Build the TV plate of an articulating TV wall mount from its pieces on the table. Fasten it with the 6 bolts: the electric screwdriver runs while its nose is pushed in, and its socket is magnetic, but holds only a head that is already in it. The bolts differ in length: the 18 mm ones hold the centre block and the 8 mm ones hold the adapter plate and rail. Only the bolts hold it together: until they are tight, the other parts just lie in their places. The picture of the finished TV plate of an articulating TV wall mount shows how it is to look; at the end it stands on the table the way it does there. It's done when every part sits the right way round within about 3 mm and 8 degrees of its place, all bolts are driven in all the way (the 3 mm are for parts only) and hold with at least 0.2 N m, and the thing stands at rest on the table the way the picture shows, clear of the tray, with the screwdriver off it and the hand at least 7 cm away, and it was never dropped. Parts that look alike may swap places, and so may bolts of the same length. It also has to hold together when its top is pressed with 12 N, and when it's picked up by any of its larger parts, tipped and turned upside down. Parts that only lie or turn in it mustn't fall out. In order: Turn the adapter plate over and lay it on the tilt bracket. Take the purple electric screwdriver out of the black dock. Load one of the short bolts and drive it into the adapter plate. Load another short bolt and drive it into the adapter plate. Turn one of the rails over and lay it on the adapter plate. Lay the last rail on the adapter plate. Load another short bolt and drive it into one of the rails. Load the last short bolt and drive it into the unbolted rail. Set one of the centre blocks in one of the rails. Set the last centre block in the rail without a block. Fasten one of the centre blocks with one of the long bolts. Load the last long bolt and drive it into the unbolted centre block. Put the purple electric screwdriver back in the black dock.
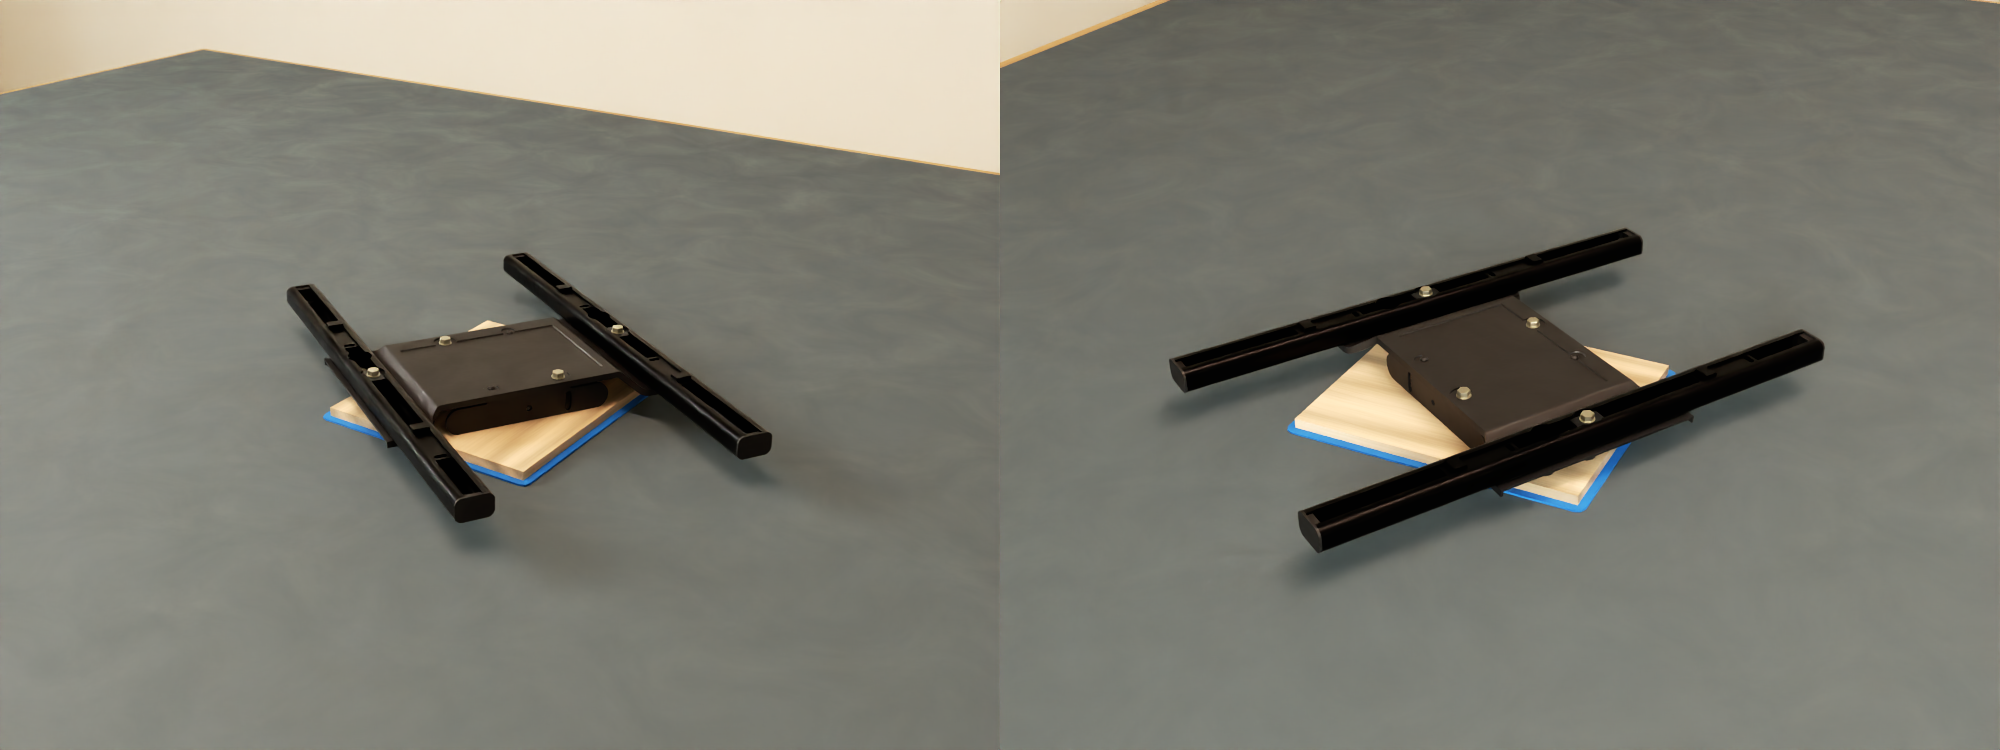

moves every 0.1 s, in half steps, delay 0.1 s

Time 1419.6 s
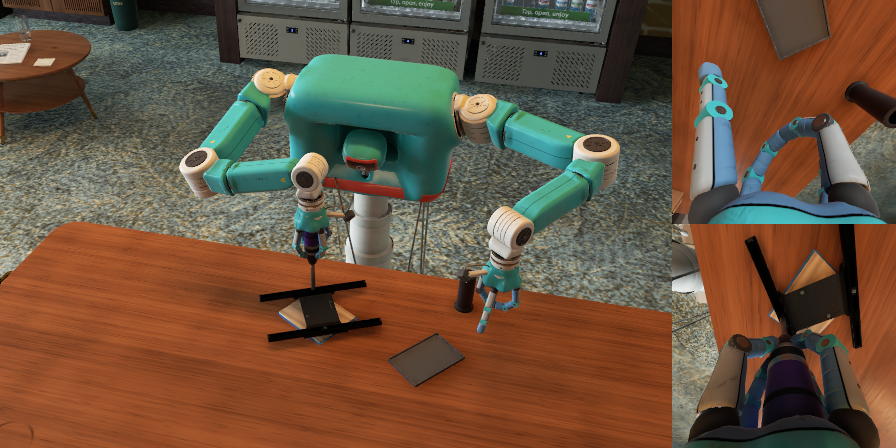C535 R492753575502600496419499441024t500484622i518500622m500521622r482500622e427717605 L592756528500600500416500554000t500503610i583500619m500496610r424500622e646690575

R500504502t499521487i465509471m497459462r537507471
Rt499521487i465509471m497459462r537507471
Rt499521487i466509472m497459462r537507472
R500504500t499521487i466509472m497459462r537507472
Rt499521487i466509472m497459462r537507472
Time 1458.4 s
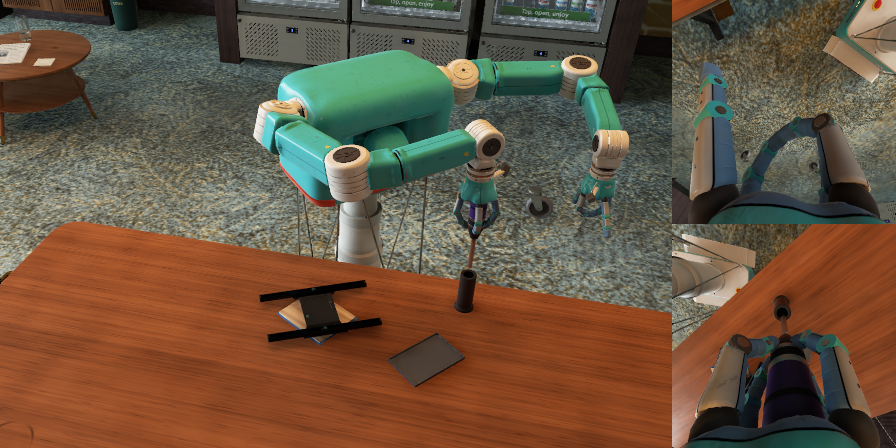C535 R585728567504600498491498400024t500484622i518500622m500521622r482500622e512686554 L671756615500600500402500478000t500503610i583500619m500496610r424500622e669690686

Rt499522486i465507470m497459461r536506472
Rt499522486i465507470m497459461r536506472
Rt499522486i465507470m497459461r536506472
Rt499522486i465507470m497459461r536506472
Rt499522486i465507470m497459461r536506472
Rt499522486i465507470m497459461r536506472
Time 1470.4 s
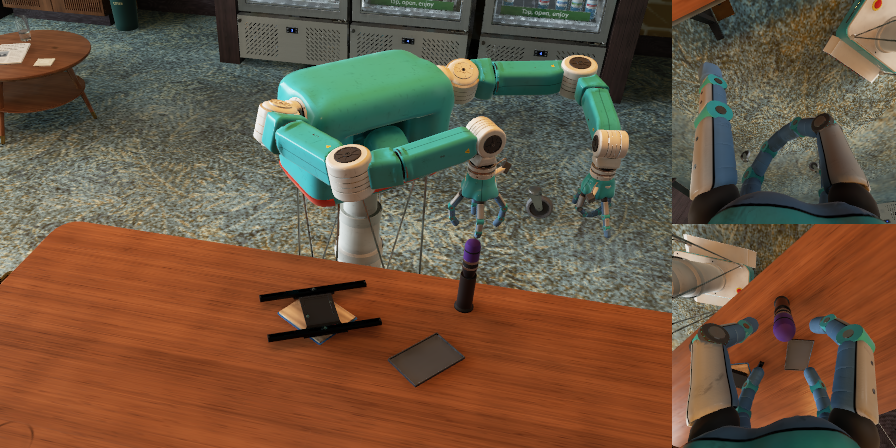C535 R585726567504600498492499400076t500456623i544500623m500544623r456500623e513686555 L671756615500600500402500478000t500503610i583500619m500496610r424500622e669690686

hold
hold
hold
hold
hold
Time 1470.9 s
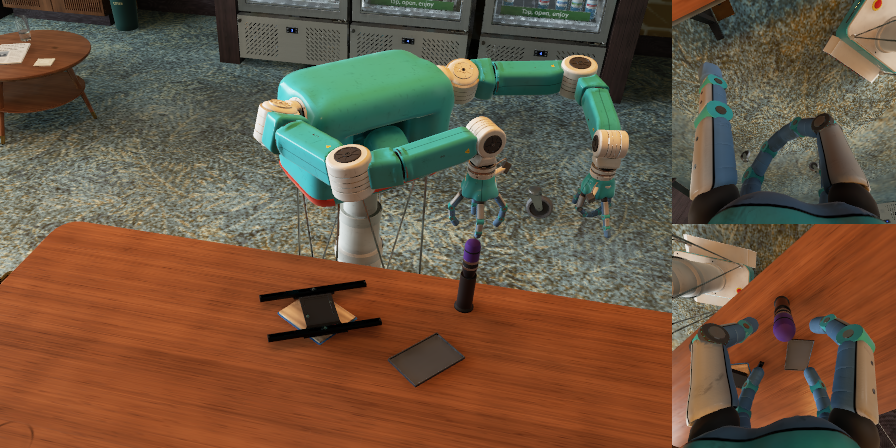C535 R585726567504600498492499400076t500456623i544500623m500544623r456500623e513686555 L671756615500600500402500478000t500503610i583500619m500496610r424500622e669690686

hold
hold
hold
hold
hold
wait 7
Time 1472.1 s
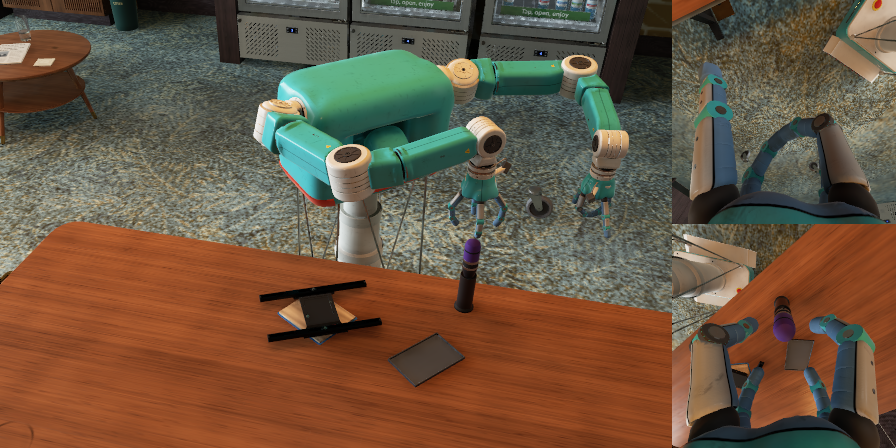C535 R585726567504600498492499400076t500456623i544500623m500544623r456500623e513686555 L671756615500600500402500478000t500503610i583500619m500496610r424500622e669690686

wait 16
Li502500498
Lt500489490i504500498m500519482r497500499
Lt500513508i507500495m500492506r489500494
Lt500546514i512500491m500456514r485500491
Lt500548512i508500493m500454512r485500490
Lt500539504i506500495m500456506r489500492
Lt500518499i505500496r493500494
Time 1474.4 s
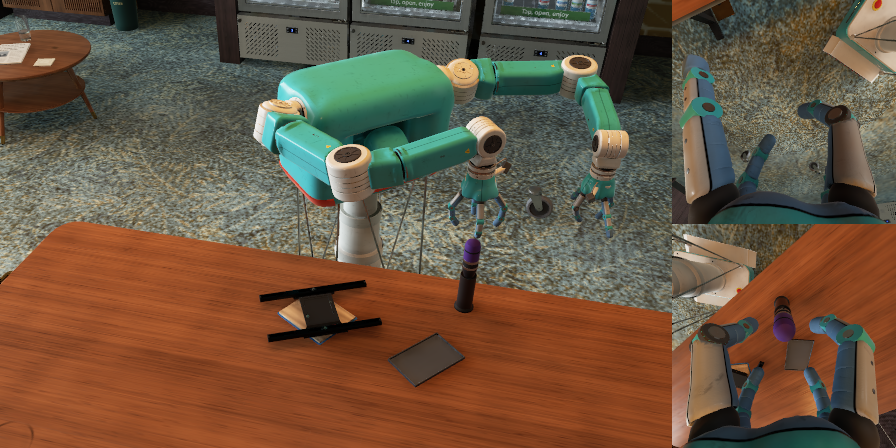C535 R585726567504600498492499400076t500456623i544500623m500544623r456500623e513686555 L671756615500600500402500478057t500538624i592500613m500468624r411500614e669690686

hold
Lt500503500
hold
hold
Lm500499500
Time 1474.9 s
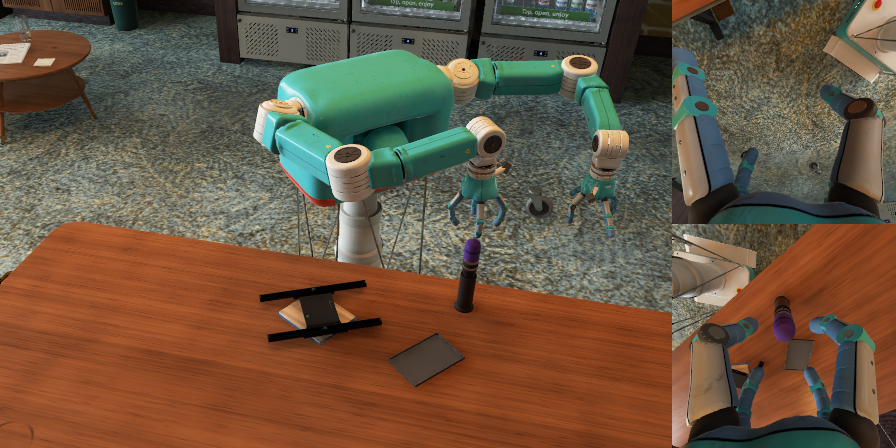C535 R585726567504600498492499400076t500456623i544500623m500544623r456500623e513686555 L671756615500600500402500478099t500557623i596500608m500444623r404500609e669690686

hold
hold
hold
hold
hold
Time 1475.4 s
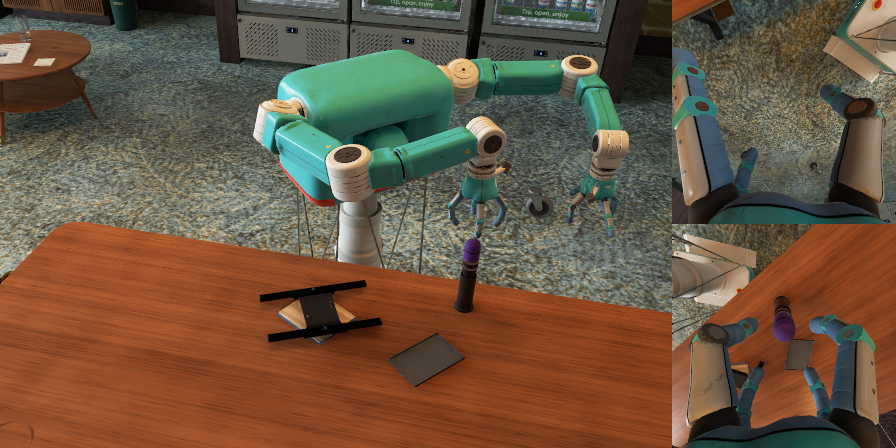C535 R585726567504600498492499400076t500456623i544500623m500544623r456500623e513686555 L671756615500600500402500478100t500557623i596500608m500444623r404500608e669690686

done
